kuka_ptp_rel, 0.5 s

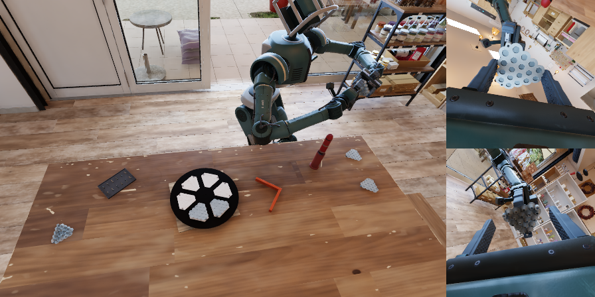R joints 57 55 -49 118 -37 40 -127, 397 -47 371, 0 100 -1, 37 1 93, 92. L joints 74 52 -73 112 -19 33 -56, 426 13 359, 0 -100 0, 94 0 -34, 74. Torso joints 359. Base. Camera 528 -1135 983, -41 52 -75, 76 65 4

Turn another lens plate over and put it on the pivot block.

R: PTP_REL {A1 11.68, A2 14.12, A3 -2.22, A4 -1.23, A5 2.85, A6 15.58, A7 29.55}
L: PTP_REL {A1 -0.25, A2 0.54, A3 0.29, A4 0.09, A5 0.16, A6 0.47, A7 -0.12}
L: GRIP(69.1)
